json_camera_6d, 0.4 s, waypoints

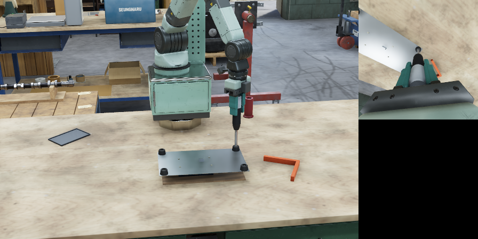R 209 -33 1763, 2 93 37, 67 -29 68, 31. Camera 838, -2 -93 -38
{"arm": {"position": [0.209, -0.033, 1.763], "rotation": [-0.739, -0.239, 0.631, 0.674, -0.289, 0.680], "gripper": 0.031}}

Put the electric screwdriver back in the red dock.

{"arm": {"position": [0.221, -0.082, 1.777], "rotation": [-0.802, -0.208, 0.559, 0.597, -0.312, 0.740], "gripper": 0.000}}
